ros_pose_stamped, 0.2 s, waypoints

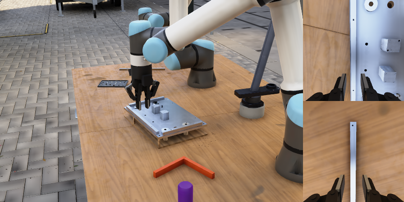R 273 -749 821, 0 -1 -100, 32 95 -1, 32. L 467 32 886, 0 1 -100, -97 -22 -1, 26. Camera 708 1235 1393, -21 -90 -38, -97 24 -4
right_pose: {position: {x: 0.2733, y: -0.7489, z: 0.8214}, orientation: {x: -0.164, y: -0.987, z: 0.004, w: 0.001}}
right_gripper: {position: 0.0320}
left_pose: {position: {x: 0.4670, y: 0.0323, z: 0.8858}, orientation: {x: -0.782, y: 0.623, z: 0.000, w: 0.004}}
left_gripper: {position: 0.0258}

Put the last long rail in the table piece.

right_pose: {position: {x: 0.2733, y: -0.7489, z: 0.8144}, orientation: {x: -0.164, y: -0.987, z: 0.004, w: 0.001}}
left_pose: {position: {x: 0.4669, y: 0.0322, z: 0.8858}, orientation: {x: -0.782, y: 0.623, z: 0.000, w: 0.004}}
